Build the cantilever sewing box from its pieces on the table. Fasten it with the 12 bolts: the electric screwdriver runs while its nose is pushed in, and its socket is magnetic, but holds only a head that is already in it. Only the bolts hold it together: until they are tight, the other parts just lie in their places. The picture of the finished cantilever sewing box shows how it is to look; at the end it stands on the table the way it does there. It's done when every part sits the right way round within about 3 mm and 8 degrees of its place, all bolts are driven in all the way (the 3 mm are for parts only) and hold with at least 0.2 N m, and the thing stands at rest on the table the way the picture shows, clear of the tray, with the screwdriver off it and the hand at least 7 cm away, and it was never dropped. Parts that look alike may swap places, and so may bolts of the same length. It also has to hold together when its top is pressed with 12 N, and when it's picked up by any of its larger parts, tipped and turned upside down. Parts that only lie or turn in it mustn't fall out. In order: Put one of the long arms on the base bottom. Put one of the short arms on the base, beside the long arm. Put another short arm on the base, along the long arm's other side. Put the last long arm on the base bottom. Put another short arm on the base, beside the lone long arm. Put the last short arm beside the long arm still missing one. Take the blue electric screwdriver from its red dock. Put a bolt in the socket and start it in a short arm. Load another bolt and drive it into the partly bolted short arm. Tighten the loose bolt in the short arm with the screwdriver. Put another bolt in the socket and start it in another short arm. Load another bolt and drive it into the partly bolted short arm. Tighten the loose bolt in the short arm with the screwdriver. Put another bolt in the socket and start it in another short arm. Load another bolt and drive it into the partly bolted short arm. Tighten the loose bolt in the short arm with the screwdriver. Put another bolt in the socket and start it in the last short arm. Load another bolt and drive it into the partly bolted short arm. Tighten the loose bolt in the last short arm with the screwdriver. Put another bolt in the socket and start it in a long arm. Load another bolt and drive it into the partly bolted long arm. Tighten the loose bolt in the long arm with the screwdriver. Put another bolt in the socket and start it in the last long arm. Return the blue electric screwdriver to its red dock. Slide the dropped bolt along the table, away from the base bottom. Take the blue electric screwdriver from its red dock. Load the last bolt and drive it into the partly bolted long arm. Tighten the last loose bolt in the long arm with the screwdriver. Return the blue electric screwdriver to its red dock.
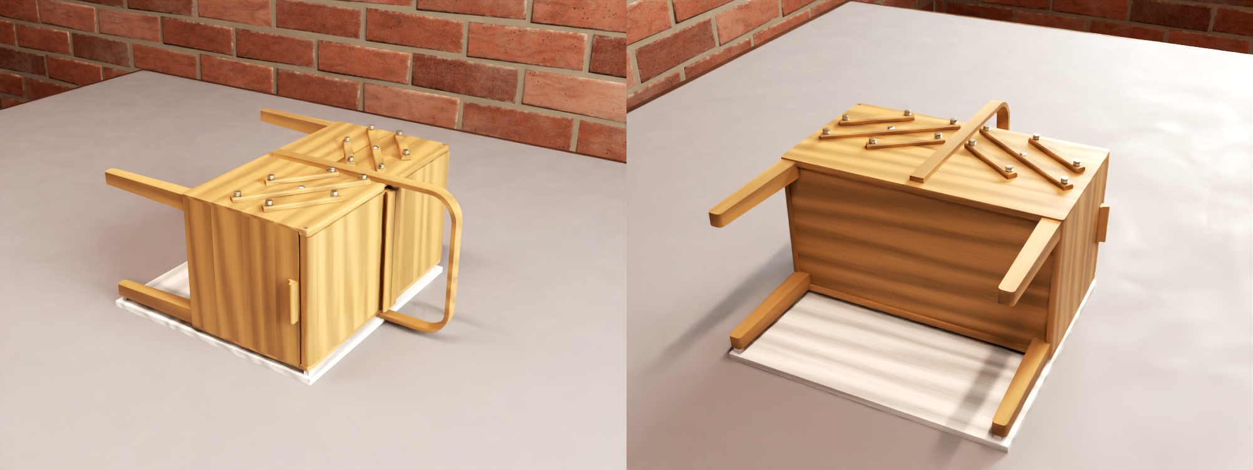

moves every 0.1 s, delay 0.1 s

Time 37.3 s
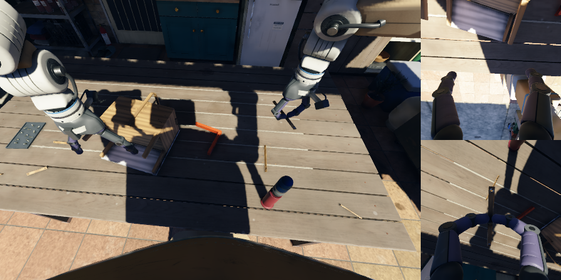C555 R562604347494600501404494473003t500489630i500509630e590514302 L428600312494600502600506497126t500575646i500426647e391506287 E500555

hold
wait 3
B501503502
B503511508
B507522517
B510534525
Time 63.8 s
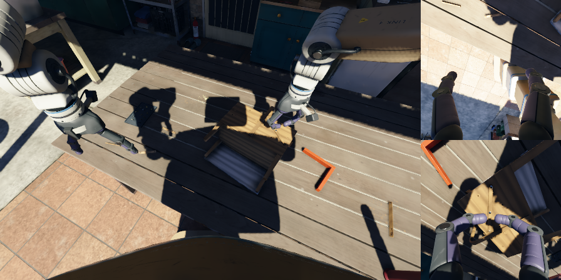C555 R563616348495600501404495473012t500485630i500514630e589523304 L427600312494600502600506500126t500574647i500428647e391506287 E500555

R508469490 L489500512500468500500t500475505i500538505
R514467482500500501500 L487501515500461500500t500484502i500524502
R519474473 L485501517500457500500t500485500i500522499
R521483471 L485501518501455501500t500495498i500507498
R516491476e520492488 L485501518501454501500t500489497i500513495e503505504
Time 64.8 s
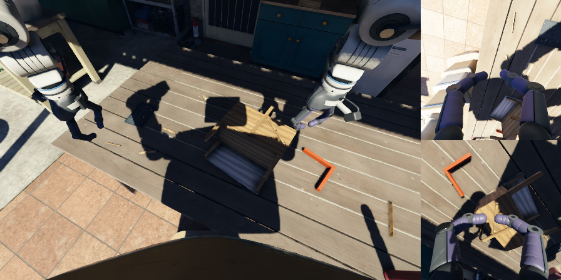C555 R573601335494600501404495473012t500485630i500514630e606511294 L417602328498600495511506599019t500523643i500487641e389513289 E500555

L493500511500474500500t500510493i500479492
L496500506501484500500t500507488i500483492
L498499502501493501500
hold
L500499499500500500500t500498497
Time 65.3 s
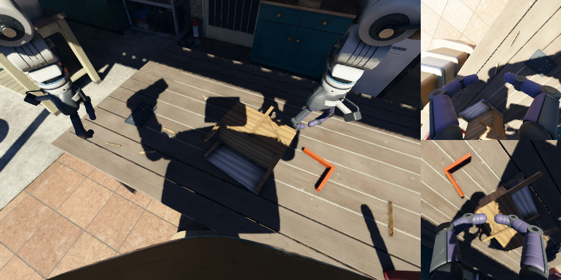C555 R573601335494600501404495473012t500485630i500514630e606511294 L415603333499600494476505597043t500530631i500471631e390515291 E500555

L501499498
Lt500501501 B500500498
Lt500502501 B500500487
B500501470
B500501455
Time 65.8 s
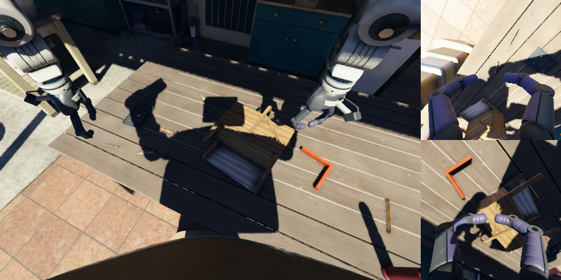C555 R573601335494600501404495473012t500485630i500514630e605512296 L415603333500600494476506597044t500530631i500470631e389516289 E500555

L501498499 B500501448
B500501450
B500501464
B500500483
hold
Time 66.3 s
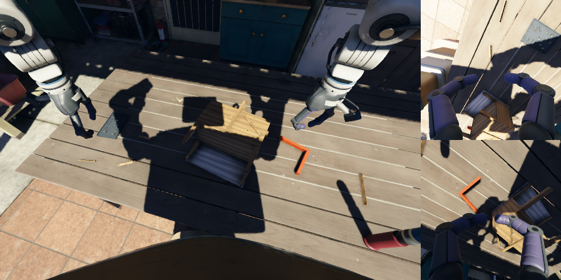C555 R573601335494600501404494473012t500485630i500514630e605512294 L415603333500600494476506597044t500531631i500470631e390516291 E500555

hold
hold
hold
hold
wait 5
L501502499
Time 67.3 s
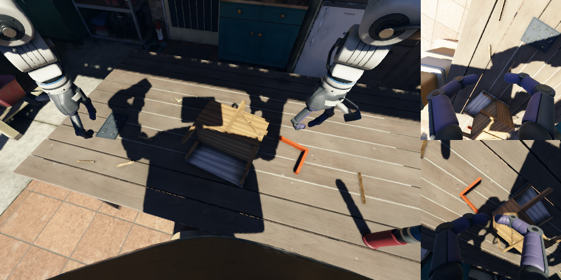C555 R573601335494600501404495473012t500485630i500514630e605512294 L415603333500600494476506597044t500531631i500470631e390516291 E500555

L501511499
L502522498
L501534498
L501543499501500500500
L500548499
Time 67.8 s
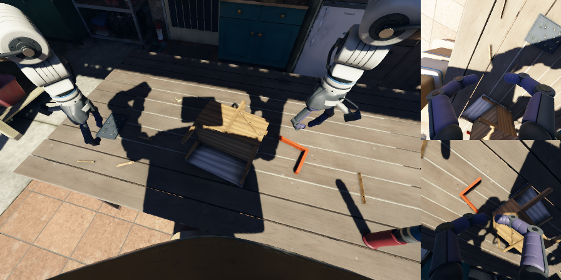C555 R573601335494600501404495473012t500485630i500514630e605512294 L415615333500600494476506597044t500531631i500470631e390521293 E500555

L500549499
L501549498
L502548498
L502546498
L500538499
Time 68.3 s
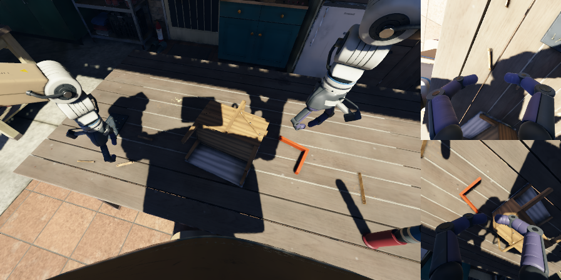C555 R573601335494600501404495473012t500485630i500514630e606511294 L416643333500600494476506597044t500531631i500470631e395540297 E500555

L500528498
L500516498
L500505499
L500500499
hold
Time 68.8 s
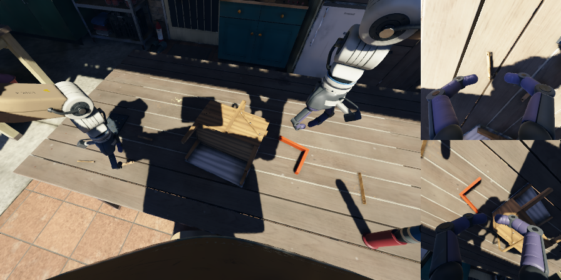C555 R573601335494600501404495473012t500485630i500514630e606511294 L416652333500600495476505597044t500531631i500470631e397546298 E500555

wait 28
Li500499500
L500502496
L499506493
L499511491e502506500
L499514490
L500514491
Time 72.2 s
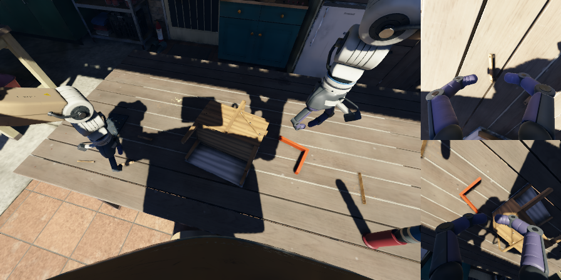C555 R573601335494600501404495473012t500485630i500514630e606511294 L416656330500600495477505597045t500531631i500470631e396548297 E500555

L500514494
L500512498
L500510499e505514499
L500505499
hold
